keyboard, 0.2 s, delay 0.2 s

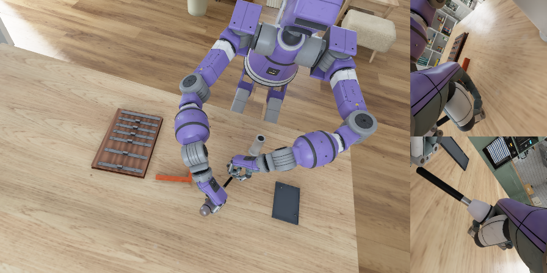R 129 867 321, -13 93 -34, 86 -7 -51, 0, tips 35 64 102, 20 38 68, 5 37 67, -9 33 62. L 222 884 458, -28 91 -30, 81 5 -59, 0, tips 18 -39 106, 19 -52 108, 6 -45 63, -10 -43 56. Base. Camera 902, 11 81 58, 99 -13 0

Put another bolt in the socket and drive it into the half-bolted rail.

R> middle 1 0 1
